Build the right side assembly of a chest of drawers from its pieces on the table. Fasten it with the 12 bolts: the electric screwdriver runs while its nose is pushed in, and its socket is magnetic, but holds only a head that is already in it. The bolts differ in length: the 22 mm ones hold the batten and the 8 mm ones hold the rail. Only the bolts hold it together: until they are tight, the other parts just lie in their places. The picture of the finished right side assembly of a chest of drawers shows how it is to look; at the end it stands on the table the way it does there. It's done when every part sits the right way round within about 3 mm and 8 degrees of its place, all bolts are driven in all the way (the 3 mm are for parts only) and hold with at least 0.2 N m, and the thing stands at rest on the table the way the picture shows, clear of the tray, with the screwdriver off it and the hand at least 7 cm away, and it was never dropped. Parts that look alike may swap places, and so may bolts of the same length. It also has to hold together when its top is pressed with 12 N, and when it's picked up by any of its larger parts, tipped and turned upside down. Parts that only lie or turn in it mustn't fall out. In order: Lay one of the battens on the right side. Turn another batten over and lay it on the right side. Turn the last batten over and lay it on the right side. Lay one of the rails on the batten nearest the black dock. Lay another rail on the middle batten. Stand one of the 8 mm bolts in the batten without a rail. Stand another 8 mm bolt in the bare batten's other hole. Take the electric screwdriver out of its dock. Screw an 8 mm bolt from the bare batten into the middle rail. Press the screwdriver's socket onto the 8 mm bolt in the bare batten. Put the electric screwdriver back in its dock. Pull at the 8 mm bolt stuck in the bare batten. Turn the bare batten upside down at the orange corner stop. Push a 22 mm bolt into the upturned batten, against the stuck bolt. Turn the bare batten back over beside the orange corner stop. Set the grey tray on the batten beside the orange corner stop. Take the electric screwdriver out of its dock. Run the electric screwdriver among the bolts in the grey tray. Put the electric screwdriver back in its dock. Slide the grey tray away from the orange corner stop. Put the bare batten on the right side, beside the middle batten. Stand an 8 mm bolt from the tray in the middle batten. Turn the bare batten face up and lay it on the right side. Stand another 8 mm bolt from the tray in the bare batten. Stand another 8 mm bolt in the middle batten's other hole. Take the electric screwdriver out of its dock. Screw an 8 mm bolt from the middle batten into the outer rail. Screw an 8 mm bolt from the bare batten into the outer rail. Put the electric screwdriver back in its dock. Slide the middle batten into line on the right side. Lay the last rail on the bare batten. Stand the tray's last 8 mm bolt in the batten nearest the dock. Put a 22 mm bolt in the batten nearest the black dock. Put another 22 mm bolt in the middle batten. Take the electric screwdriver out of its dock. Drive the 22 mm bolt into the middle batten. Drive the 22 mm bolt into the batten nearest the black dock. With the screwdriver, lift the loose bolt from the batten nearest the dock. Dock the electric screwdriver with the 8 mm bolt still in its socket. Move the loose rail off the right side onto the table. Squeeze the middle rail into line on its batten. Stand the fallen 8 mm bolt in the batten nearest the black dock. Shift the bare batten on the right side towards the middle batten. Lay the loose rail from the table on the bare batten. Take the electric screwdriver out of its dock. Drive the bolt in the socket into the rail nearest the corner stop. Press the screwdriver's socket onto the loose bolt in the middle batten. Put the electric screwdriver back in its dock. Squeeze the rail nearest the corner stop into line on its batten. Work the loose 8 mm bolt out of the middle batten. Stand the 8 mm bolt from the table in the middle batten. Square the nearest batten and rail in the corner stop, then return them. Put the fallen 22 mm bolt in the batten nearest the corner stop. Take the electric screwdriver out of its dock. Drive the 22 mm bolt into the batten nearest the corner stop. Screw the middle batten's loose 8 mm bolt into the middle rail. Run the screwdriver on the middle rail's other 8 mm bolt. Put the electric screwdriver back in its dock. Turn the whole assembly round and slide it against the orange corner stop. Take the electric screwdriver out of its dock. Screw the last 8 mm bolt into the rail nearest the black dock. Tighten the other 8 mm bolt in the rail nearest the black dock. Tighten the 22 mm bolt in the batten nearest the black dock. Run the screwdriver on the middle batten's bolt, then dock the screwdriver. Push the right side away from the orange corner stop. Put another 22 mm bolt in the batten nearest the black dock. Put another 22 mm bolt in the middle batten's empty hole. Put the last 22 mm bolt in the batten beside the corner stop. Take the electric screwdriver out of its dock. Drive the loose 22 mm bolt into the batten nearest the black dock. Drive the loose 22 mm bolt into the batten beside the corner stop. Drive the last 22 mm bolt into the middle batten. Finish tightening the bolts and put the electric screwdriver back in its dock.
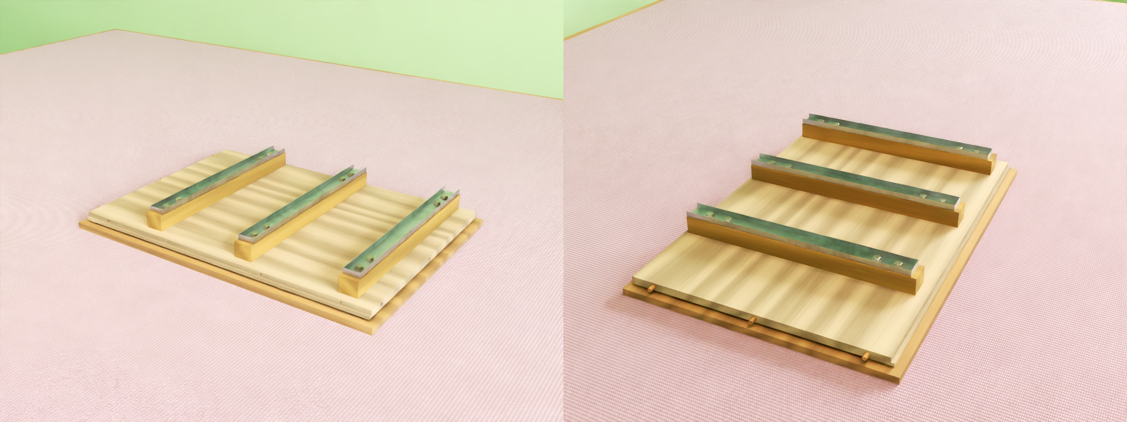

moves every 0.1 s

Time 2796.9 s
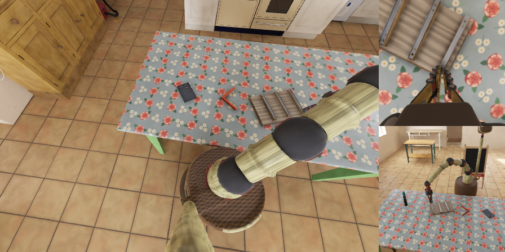C566 R684700367489598517575497567006e616575309

hold
hold
hold
hold
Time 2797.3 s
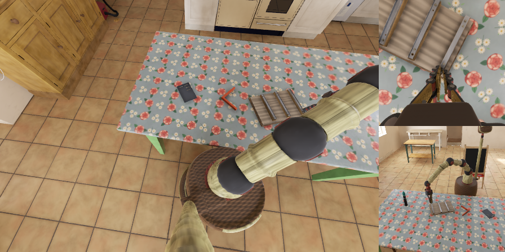C566 R684700367489598517575497567006e616575309

hold
hold
hold
hold
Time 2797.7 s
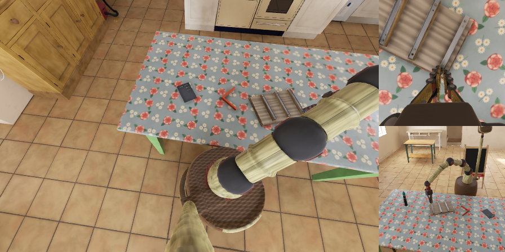C566 R684700367489598517575497567006e616575309

hold
hold
hold
hold
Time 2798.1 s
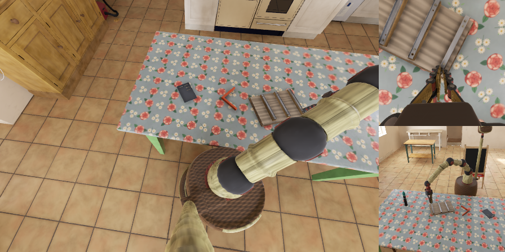C566 R684700367489598517575497567006e616575309

hold
hold
R498499499
R498500499
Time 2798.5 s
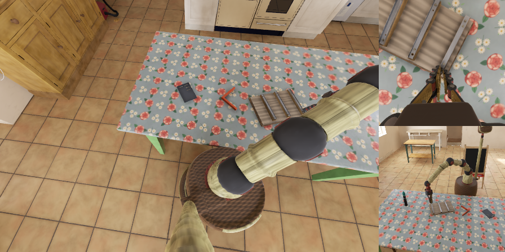C566 R684700367489598517575497567006e616575309

R498501499
R499502499
R499498499
hold
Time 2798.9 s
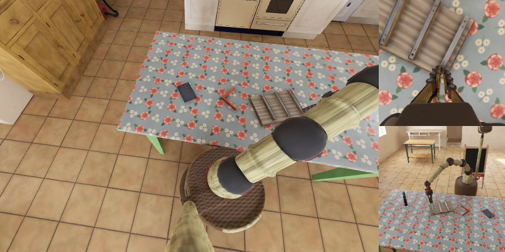C566 R684700367489598517575497567006e616575310

hold
hold
hold
hold
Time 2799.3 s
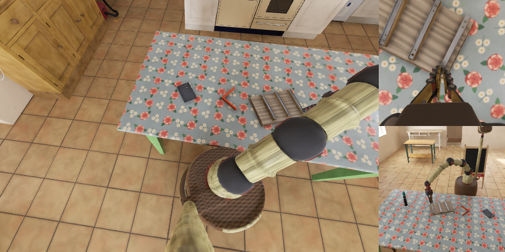C566 R684700367489598517575497567006e616575309

hold
hold
hold
hold
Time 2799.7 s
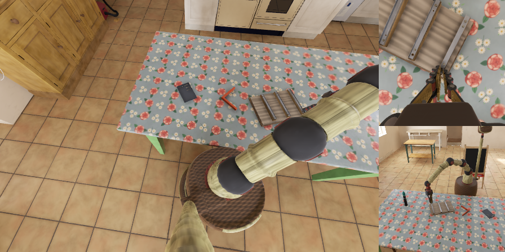C566 R684700367489598517575497567006e616575309

hold
hold
hold
hold
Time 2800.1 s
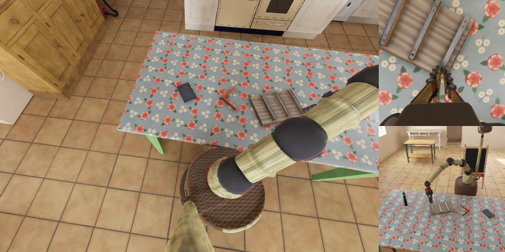C566 R684700367489598517575497567006e616575309

hold
hold
hold
hold
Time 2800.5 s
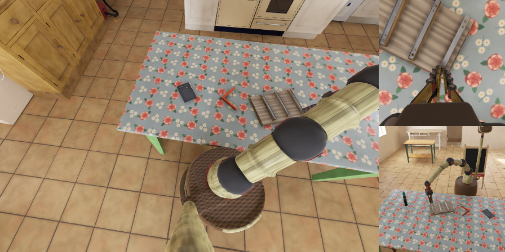C566 R684700367489598517575497567006e616575309

hold
hold
hold
hold
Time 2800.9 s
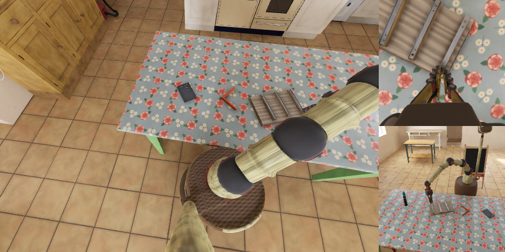C566 R684700367489598517575497567006e616575309

hold
hold
hold
hold
